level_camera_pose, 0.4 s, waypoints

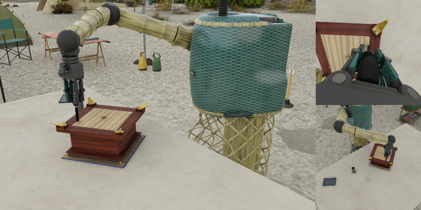R -345 414 1123, -1 100 -1, -86 0 51, 29. Base. Camera 661, 0 37 93, 100 1 0
R414603531499600499414500551029 B500500500

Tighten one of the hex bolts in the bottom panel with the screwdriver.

R414605531499600499414500551000
